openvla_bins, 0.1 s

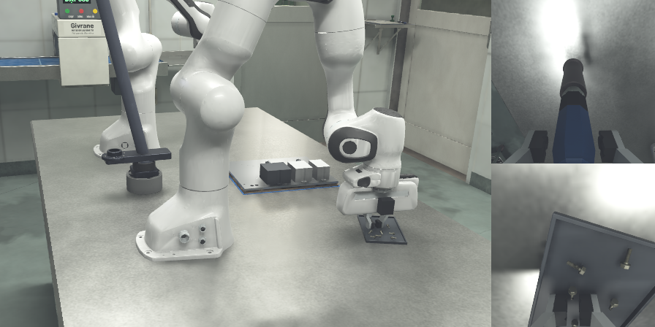R 319 147 1390, -4 95 32, 97 -5 24, 10. L -164 -351 2255, -2 95 32, 17 32 -93, 45. Camera 591, 3 -95 -32

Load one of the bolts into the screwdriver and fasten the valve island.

128 128 128 128 128 128 33 128 128 128 128 128 128 15
